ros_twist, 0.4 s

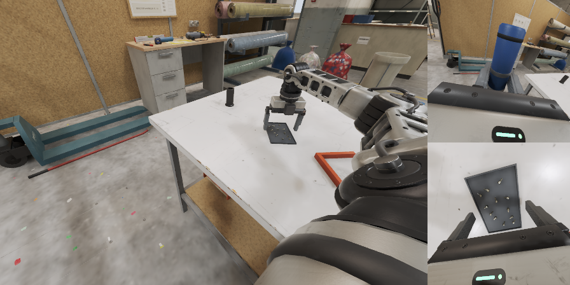R 371 -628 30, 0 0 -100, -69 -72 0, 110. L 508 214 266, 94 -34 -1, -34 -94 1, 34. Base. Head -40 38. Camera 106 -55 399, 60 -51 -62, -64 -77 0

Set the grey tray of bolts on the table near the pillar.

right_twist: {linear: {x: 0.001, y: -0.002, z: -0.031}, angular: {x: 0.00, y: 0.00, z: 0.00}}
right_gripper: {position: 0.110}
left_twist: {linear: {x: 0.000, y: 0.000, z: 0.000}, angular: {x: 0.00, y: 0.00, z: 0.00}}
left_gripper: {position: 0.000}
cmd_vel: {linear: {x: 0.000, y: 0.000}, angular: {z: 0.000}}
head: {pan: 0.00, tilt: 0.00}
